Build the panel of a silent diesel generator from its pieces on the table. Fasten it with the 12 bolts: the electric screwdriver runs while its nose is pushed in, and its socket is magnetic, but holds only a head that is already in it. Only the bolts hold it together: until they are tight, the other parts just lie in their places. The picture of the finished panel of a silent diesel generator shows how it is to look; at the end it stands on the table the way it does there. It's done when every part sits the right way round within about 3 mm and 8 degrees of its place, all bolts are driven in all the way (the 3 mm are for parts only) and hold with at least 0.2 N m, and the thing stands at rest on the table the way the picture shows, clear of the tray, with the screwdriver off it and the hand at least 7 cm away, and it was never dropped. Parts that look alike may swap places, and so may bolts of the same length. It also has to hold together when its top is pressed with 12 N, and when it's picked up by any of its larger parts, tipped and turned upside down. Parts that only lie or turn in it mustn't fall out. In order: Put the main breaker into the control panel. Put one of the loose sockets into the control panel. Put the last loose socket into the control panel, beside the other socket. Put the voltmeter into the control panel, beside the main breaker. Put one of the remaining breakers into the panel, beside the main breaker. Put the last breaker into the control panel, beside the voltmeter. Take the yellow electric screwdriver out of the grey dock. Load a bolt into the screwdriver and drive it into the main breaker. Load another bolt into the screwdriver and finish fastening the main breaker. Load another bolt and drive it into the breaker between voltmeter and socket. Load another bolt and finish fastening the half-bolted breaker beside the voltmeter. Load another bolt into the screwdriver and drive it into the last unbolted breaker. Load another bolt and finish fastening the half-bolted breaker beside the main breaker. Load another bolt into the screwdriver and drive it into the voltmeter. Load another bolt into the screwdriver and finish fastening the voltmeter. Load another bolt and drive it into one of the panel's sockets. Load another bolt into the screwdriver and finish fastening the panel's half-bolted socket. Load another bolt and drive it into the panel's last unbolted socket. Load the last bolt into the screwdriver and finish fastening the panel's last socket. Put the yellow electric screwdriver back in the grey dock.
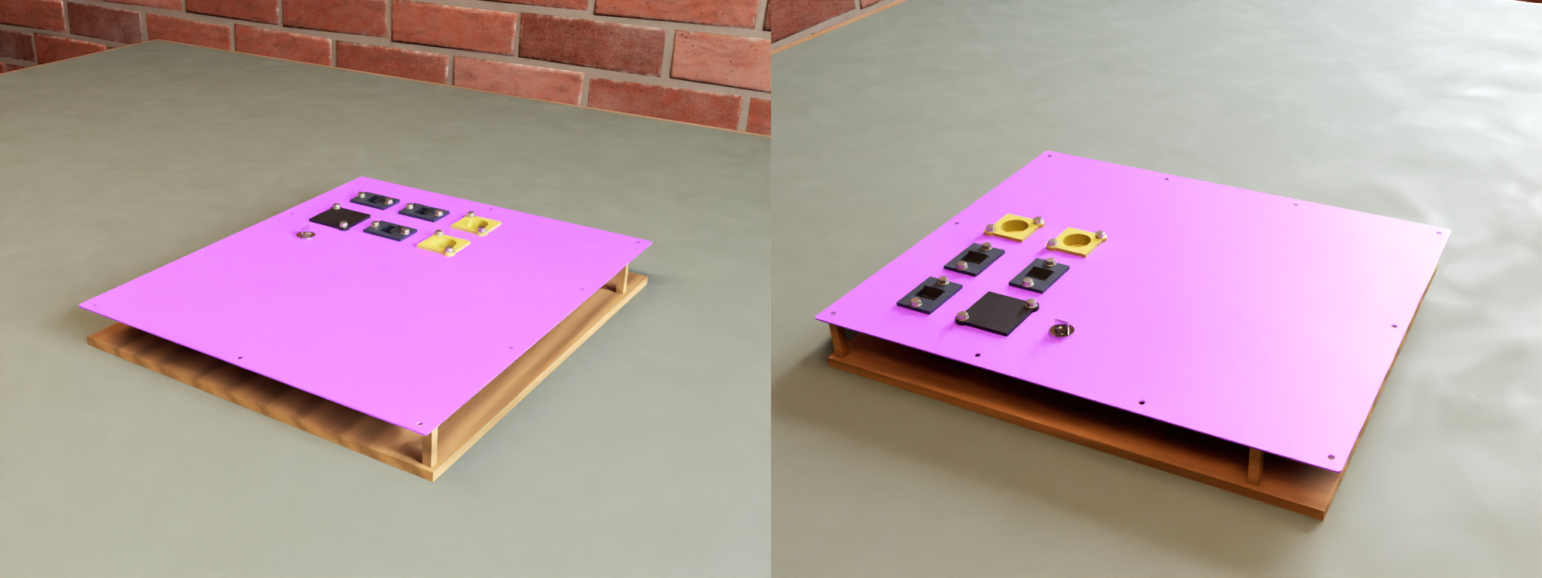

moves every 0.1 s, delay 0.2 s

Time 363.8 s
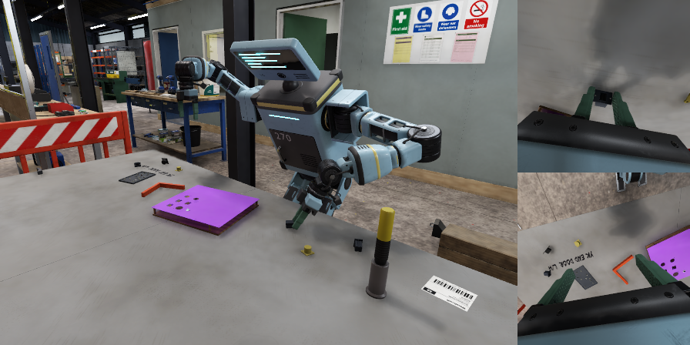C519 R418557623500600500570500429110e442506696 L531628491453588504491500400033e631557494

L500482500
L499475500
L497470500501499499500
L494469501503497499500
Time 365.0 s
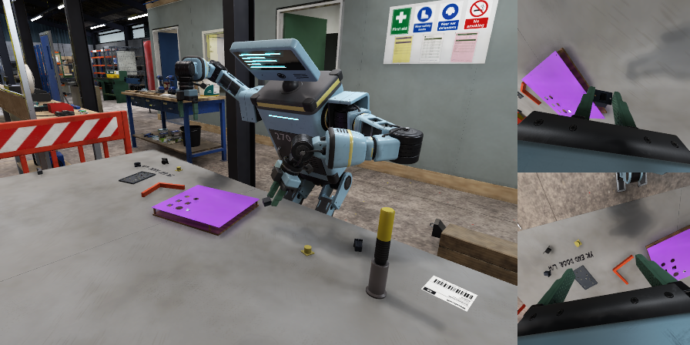C519 R418558623500600500570500429110e442507696 L509608497459589519532533411033e612557486

L455499513521476494500
L454500514521476493500e458506501
L454500514521476493500
L454499512521476494500
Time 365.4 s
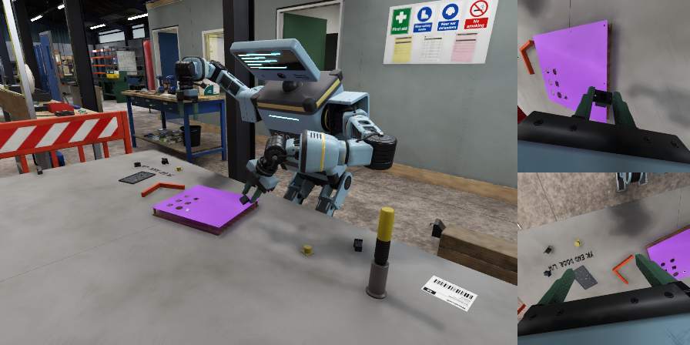C519 R419557623500600500570500429110e442507696 L492608503459586531560551439033e591561483

L455499511521475494500
L455497511521476494500
L454497512521476494500e465505510
L453498511521475494500
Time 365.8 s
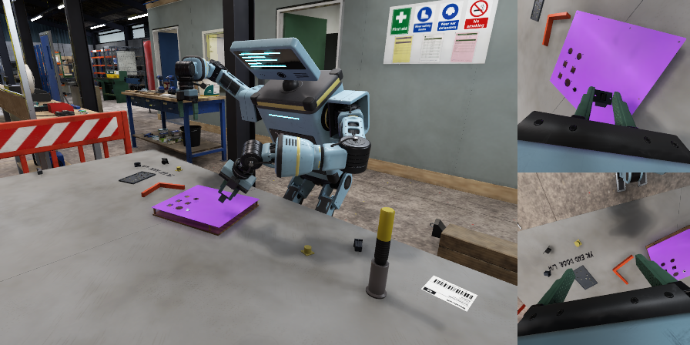C519 R418557623500600500570500429110e442506696 L469607509454578543583555490033e573564486

L453498510521475494500
L454498511521476494500
L454498510521476494500
L454499509520475494500e468501519
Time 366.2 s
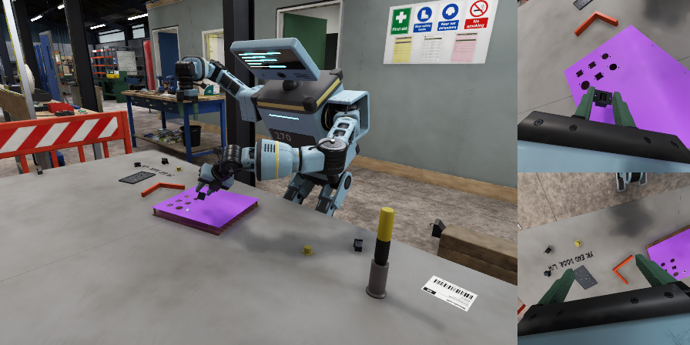C519 R418557623500600500570500429110e442506696 L451606513445569548584544532033e558567491

L454498509520476494500
L457498508519478495500
L464504507515481495500
L473508504511486497500
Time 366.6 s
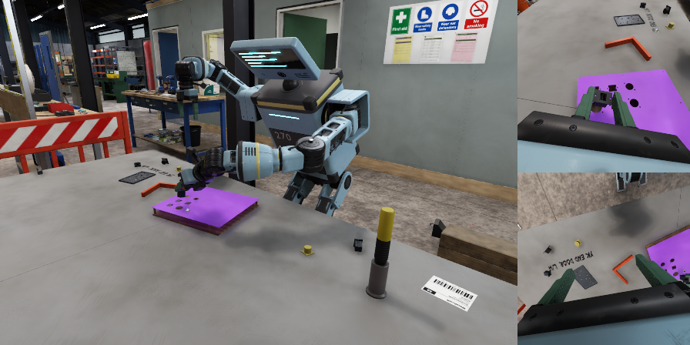C519 R418557623500600500570500429110e442506696 L428605519434559546565516574033e543568500

L484511502506491499500
L493512500503495499500
L497509499
L499506500
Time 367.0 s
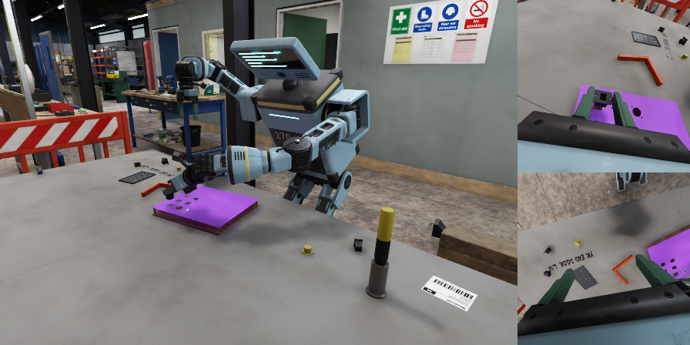C519 R418557623500600500570500429110e442506696 L418609521428555542551501586033e533571509

hold
L501501500
hold
hold
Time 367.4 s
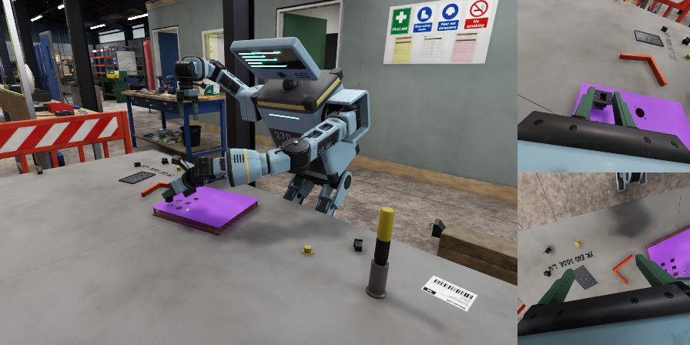C519 R418557623500600500570500429110e442506696 L417611521428555542550500587033e532572511

hold
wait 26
L499502500501500500500
L499503499
L500504499
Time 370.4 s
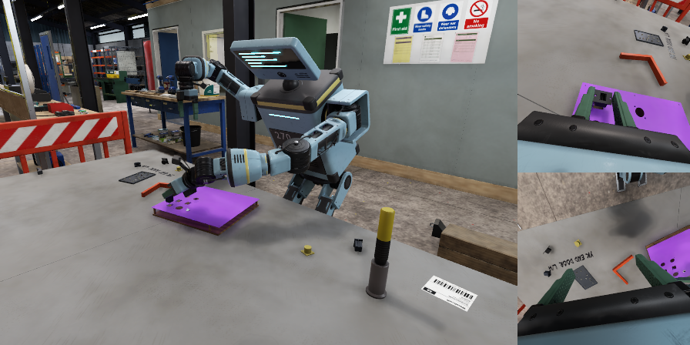C519 R419557623500600500570500429110e442506696 L417612521428555542550500587033e533572510

L500504499
L500504500
L499503499
L499504499
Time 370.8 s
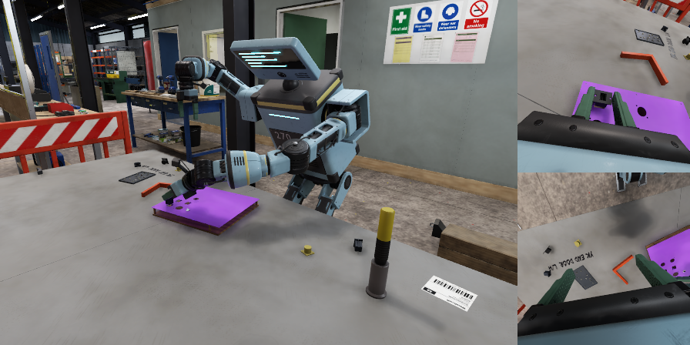C519 R419557623500600500570500429110e442506696 L417613520428555542550499587033e532573511

L500504501
L500505501
L500505500
L500500500
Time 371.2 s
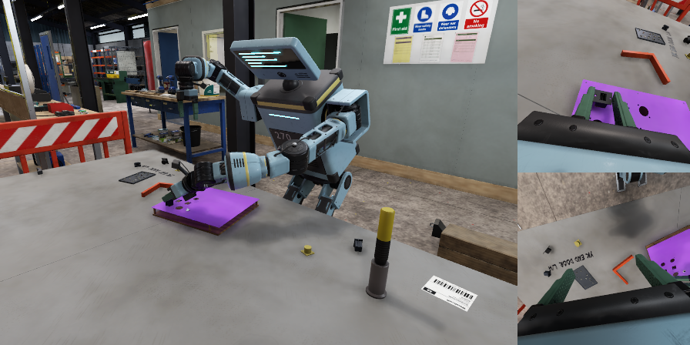C519 R418557623500600500570500429110e442506696 L417615520428555542550499586033e532574512

hold
hold
hold
hold
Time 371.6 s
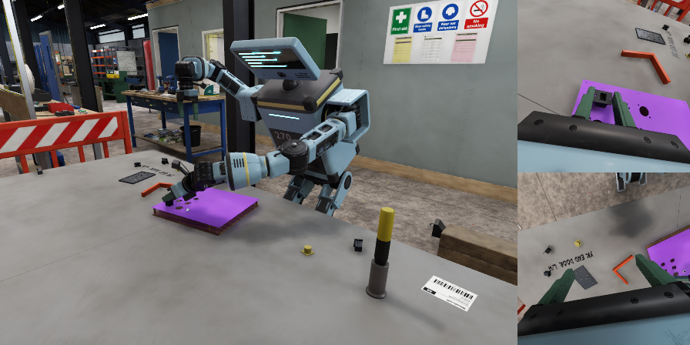C519 R418557623500600500570500429110e442506696 L417615520428555542550500587033e531574512

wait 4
L500501499
hold
L500502500
hold
hold
hold
L501502500
hold
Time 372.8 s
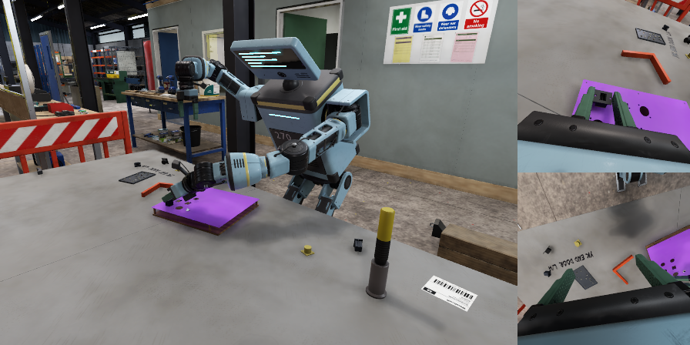C519 R419557623500600500570500429110e442506696 L417615520428555542550500587033e531574513

L500502499
L499502499
hold
L499501501
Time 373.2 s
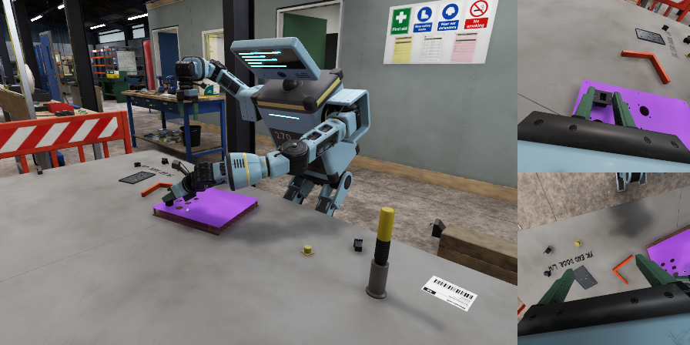C519 R419557623500600500570500429110e442506696 L417615520428555542550500586033e531574512

hold
hold
L501502502
hold
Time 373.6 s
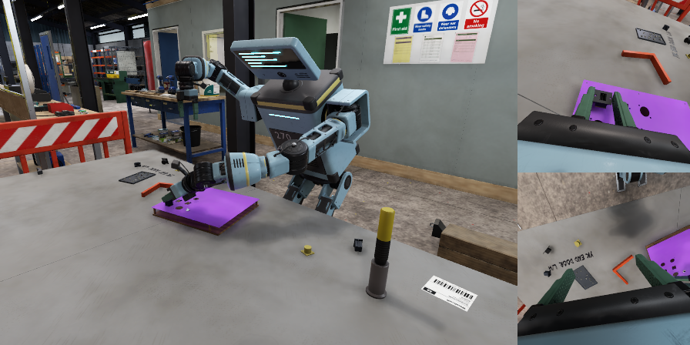C519 R419557623500600500570500429110e442506696 L417615520428555542550500587033e531574513

L502501501
L502501500
L502501499
hold
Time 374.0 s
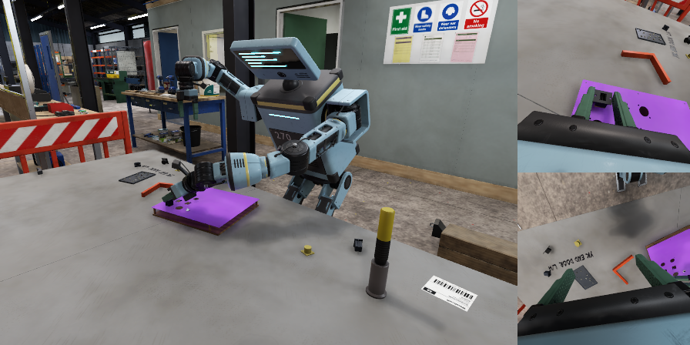C519 R418557623500600500570500429110e442506696 L417615520428555542550500587033e532574512

L501502499
hold
L500501498
L499501497
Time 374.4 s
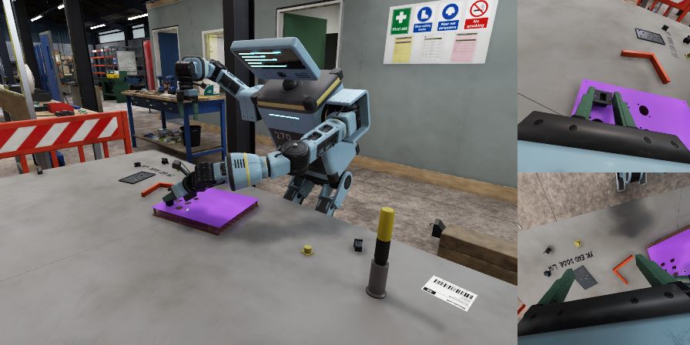C519 R419557623500600500570500429110e442506696 L417615520428555542550500587033e532574512

L498501497
hold
L500501498
L500501498499500501500
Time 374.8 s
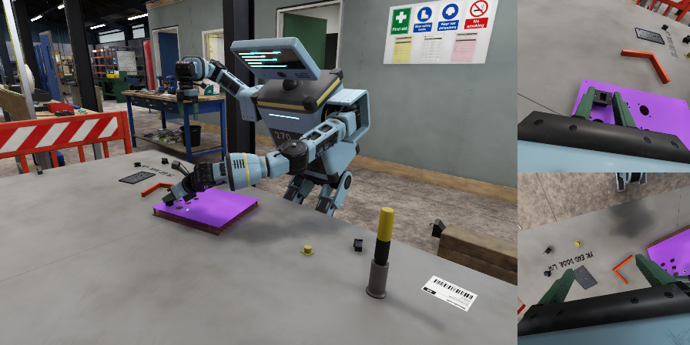C519 R419557623500600500570500429110e442506696 L417615520428555543551499586033e531574513

L500501498
L500501499500501500500
L500502499
L500502499
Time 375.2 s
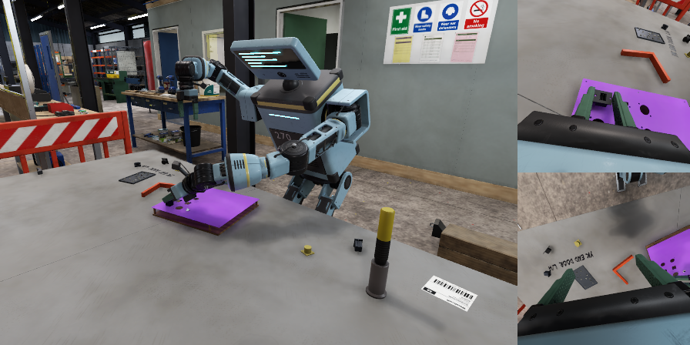C519 R419557623500600500570500429110e442506696 L417616520428555543551499586033e531575513

L500501499
L500501500500500500500
hold
L500501500
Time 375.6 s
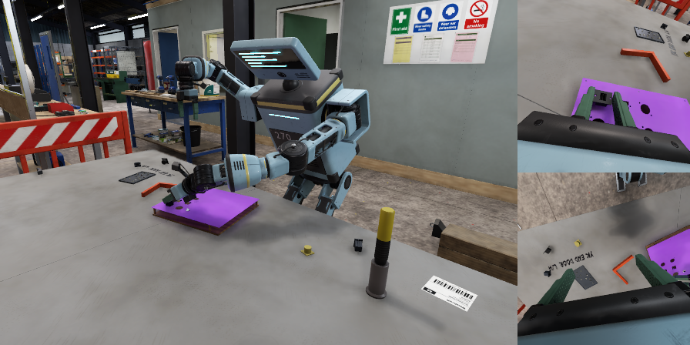C519 R419557623500600500570500429110e442506696 L417616520429555544552499586033e531575514

L500501500501500500500
L500502500
hold
L500501500
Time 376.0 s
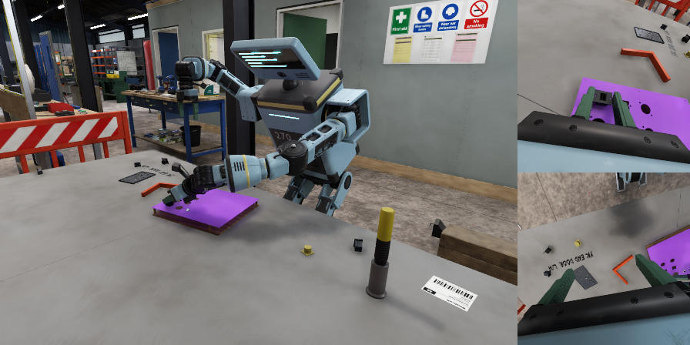C519 R419557623500600500570500429110e442506696 L417617520428554544552498586033e531575514

L500501500
L500502500
hold
L500502500
